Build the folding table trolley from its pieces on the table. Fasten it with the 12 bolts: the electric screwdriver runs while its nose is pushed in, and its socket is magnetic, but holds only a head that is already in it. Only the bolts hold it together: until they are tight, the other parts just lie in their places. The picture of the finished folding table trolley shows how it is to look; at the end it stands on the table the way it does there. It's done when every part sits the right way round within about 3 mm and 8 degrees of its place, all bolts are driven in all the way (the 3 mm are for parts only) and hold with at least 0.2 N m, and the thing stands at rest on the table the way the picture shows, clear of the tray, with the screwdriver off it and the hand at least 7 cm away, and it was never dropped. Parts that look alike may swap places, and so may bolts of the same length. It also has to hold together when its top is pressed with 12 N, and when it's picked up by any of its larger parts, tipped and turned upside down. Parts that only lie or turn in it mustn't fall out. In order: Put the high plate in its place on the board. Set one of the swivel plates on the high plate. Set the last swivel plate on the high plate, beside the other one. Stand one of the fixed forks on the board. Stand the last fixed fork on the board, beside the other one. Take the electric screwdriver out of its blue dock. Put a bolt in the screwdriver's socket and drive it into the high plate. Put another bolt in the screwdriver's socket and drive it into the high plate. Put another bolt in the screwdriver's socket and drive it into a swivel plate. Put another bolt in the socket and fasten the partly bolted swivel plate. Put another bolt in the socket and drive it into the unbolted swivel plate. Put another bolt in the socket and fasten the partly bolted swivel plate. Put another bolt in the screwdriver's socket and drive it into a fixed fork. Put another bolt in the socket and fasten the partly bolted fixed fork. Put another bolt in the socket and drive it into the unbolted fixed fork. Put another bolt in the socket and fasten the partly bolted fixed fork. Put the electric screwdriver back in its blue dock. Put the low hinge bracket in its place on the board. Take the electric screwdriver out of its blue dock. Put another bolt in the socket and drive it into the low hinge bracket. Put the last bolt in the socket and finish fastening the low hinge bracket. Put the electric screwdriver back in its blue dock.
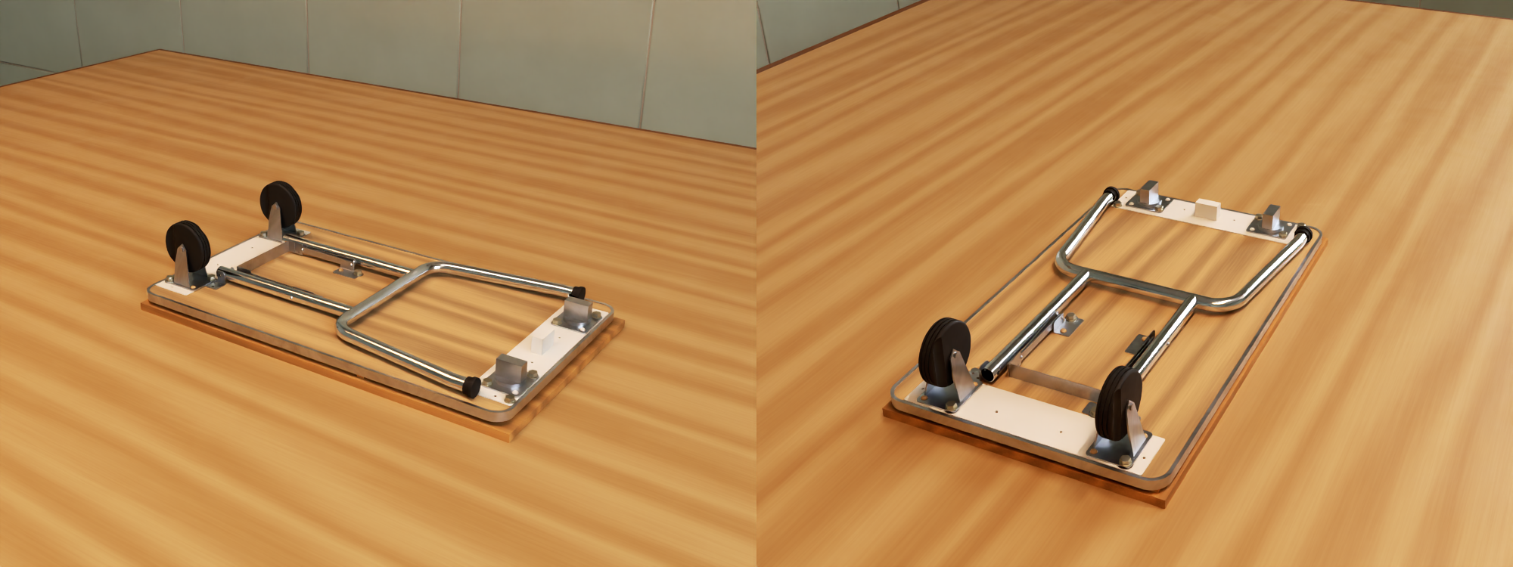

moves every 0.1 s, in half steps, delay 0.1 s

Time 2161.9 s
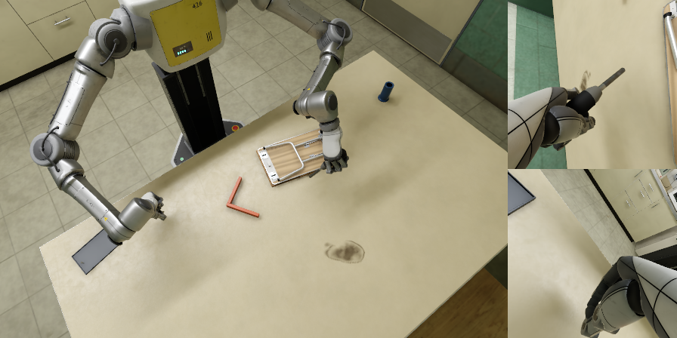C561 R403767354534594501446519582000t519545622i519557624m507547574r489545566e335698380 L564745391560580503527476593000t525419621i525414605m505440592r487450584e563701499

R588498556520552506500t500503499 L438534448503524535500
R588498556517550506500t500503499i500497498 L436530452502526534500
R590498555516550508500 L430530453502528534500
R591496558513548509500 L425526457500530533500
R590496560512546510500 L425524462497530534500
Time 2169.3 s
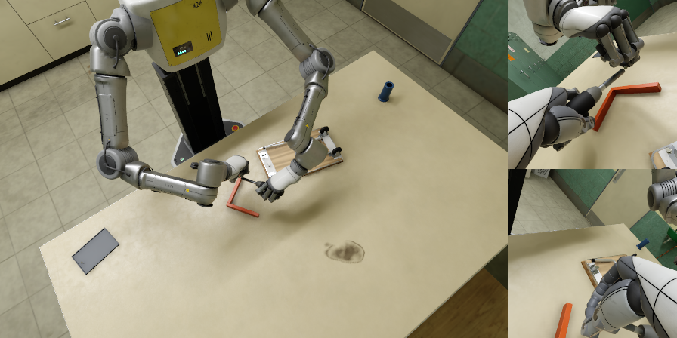C561 R470760386505600496558500581000t519544623i520555624m507547574r489545566e374720382 L504766369487598486585518550000t525419621i525414605m505440592r487451584e545709472

R504498498
R504496498498500499500
R504496500
R502496504
R502496504
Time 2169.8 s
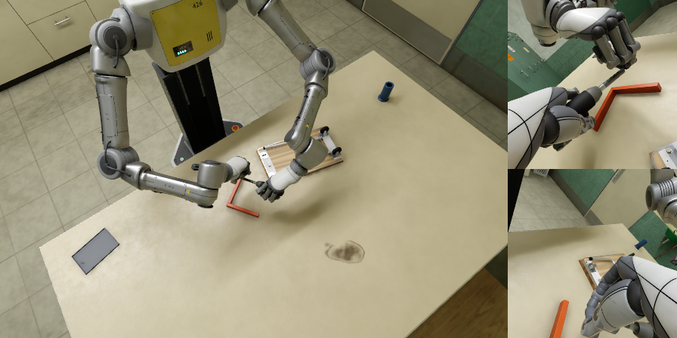C561 R472760385507600495558500581000t519544623i520555624m507547574r489545566e374720382 L504766369487598486585518550000t525419621i525414605m505440592r487451584e545709472

hold
R503496502
L499496502
R502494501
R502494501493502503500 L500496504505498496500m500502497
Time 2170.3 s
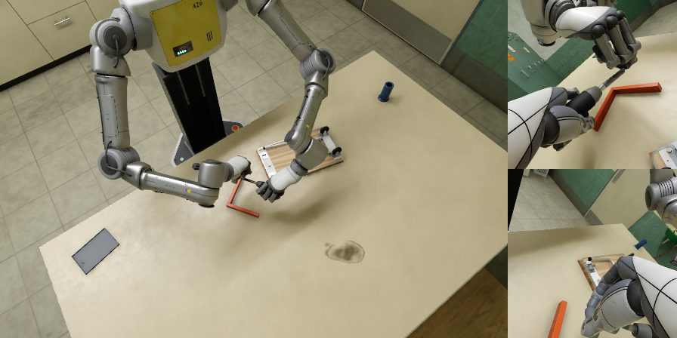C561 R472759385507600495558500581000t519544623i520555624m507547574r489545566e375720382 L504766369487598486585518550000t525419621i525414605m505440592r487451584e545709472

R503494502482506510500t501503499 L501494510516494489500
R504498505473508516500e521486485 L503494514527492484500r500501496
R504498505468508517500 L503492514531492482500
R506498506468510517500t501503499 L501490513531492482500
R506494506469510516500t501503499 L501488513531490482500
